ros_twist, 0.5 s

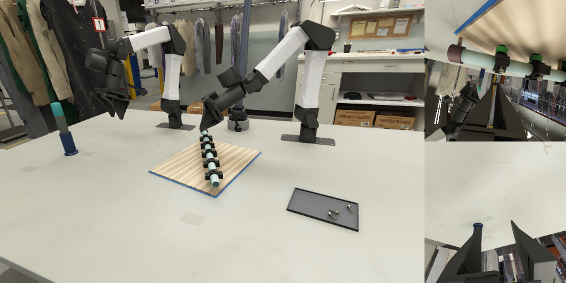R 312 -402 127, 40 -12 -91, 31 95 0, 61. L 247 -69 80, 43 -76 -49, 87 50 -1, 8. Camera 971 268 381, -84 -35 -41, -37 93 -4

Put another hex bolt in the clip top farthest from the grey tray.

right_twist: {linear: {x: 0.000, y: 0.000, z: 0.000}, angular: {x: 0.00, y: 0.00, z: 0.00}}
right_gripper: {position: 0.061}
left_twist: {linear: {x: -0.003, y: 0.001, z: -0.015}, angular: {x: 0.01, y: 0.00, z: 0.00}}
left_gripper: {position: 0.000}
